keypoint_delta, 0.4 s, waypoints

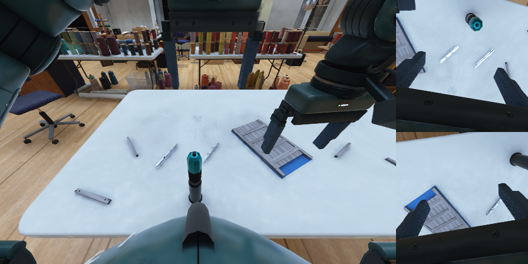R 200 202 186, 0 100 0, -99 -1 -11, 110. L 20 92 239, 0 100 0, -100 0 0, 110. Base. Head 0 42. Camera 479, 0 67 74, 100 0 0

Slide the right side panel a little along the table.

R501500499498500500498498500 L500500499500499500500499500 B538500500
